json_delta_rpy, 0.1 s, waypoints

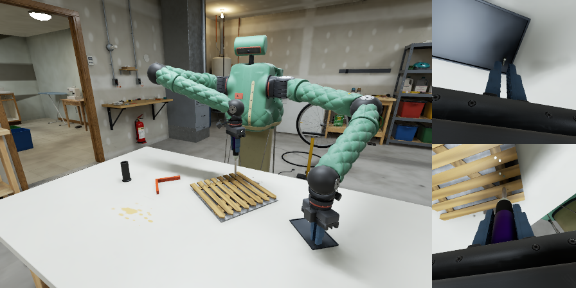R 596 133 184, -2 2 -100, -56 -83 -1, 30. L 886 556 30, 5 5 -100, 71 70 7, 10. Base. Camera 1536 539 539, -83 -46 -31, -48 88 0

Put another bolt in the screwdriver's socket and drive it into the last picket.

{"right": {"position": {"x": -0.3, "y": 0.7, "z": -2.8}, "rotation": {"roll": -0.2, "pitch": 0.1, "yaw": 0.5}, "grip": 0.18}, "left": {"position": {"x": -3.4, "y": 1.5, "z": -5.9}, "rotation": {"roll": 2.3, "pitch": -3.0, "yaw": 1.2}}, "base": {"forward": -0.3, "left": -0.7, "turn_left": 0.0}}
